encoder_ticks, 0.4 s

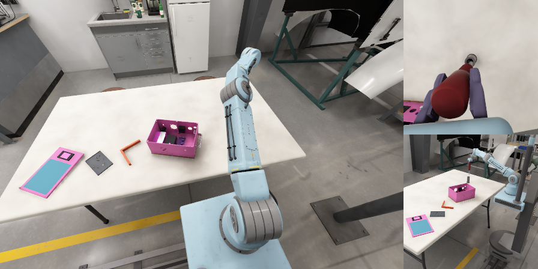R joints 7 69 -57 41 45 75 124, 788 -285 1048, 43 -8 -90, -17 -99 1, 34. Torso joints 585. Base. Camera 14 165 1567, 61 -16 -78, -25 -97 0
2131,2837,1403,2516,2554,2907,3462,34,585,0,0,2048

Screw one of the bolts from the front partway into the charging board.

2128,2833,1403,2522,2555,2906,3459,0,586,1,15,2048
